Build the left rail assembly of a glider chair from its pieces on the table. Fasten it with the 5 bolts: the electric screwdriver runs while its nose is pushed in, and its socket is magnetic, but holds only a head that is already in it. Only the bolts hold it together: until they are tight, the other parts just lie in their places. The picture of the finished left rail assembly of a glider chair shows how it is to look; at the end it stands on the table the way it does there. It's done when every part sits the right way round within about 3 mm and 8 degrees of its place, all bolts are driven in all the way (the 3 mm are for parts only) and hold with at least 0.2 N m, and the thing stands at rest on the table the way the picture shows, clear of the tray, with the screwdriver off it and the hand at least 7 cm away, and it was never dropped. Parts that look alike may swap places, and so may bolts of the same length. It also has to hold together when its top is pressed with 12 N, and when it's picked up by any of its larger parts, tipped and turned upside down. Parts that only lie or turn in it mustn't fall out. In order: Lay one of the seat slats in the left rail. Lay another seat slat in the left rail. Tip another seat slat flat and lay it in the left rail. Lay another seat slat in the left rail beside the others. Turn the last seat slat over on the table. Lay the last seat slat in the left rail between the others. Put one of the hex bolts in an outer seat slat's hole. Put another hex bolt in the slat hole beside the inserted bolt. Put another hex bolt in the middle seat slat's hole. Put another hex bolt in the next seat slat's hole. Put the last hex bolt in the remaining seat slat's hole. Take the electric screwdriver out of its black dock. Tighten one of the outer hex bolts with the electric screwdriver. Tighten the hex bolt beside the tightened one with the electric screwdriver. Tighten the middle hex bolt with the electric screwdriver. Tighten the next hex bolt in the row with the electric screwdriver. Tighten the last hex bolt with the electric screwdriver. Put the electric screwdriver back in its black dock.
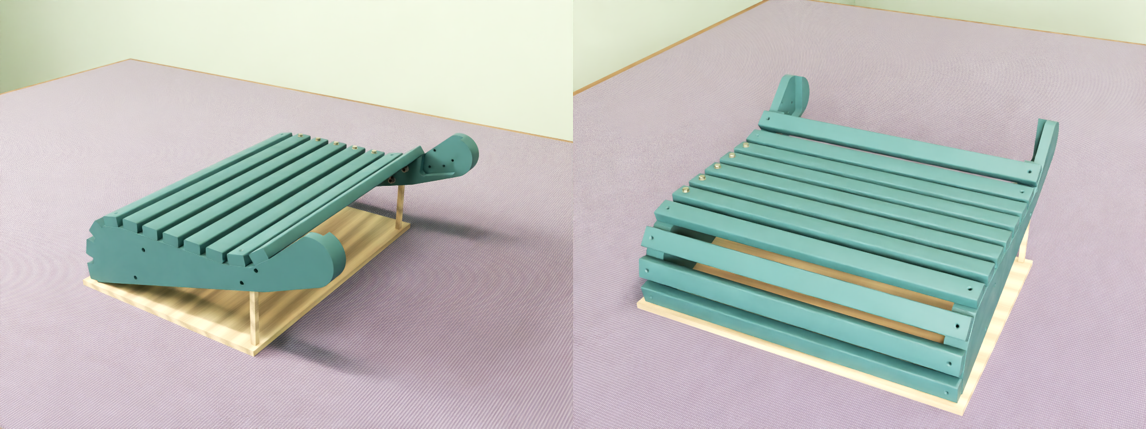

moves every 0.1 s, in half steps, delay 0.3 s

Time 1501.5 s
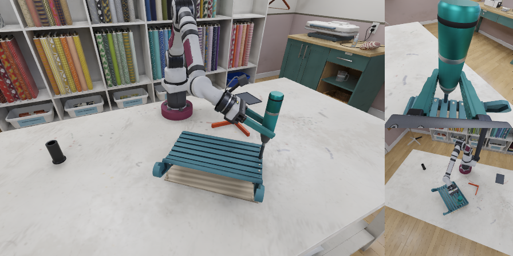C534 R560588374586547481477503403038

hold
hold
hold
hold
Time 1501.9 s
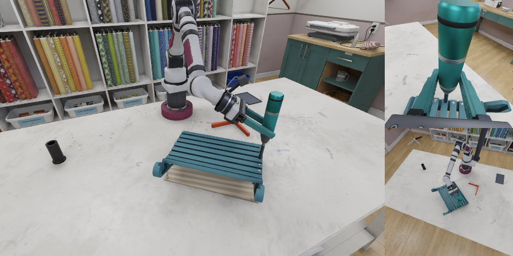C534 R560588374586547481477503403038

hold
hold
hold
hold
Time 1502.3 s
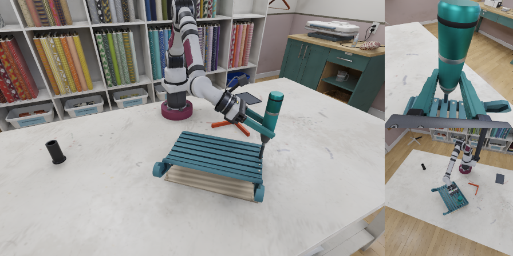C534 R560588374586547481477503403038

hold
hold
hold
hold
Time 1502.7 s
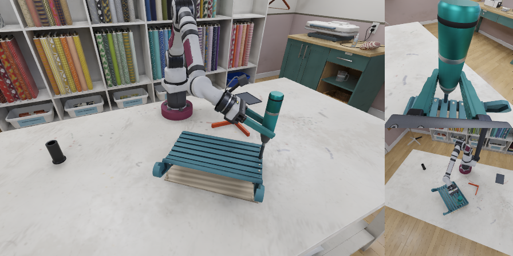C534 R560588374586547481477503403038

hold
hold
hold
hold
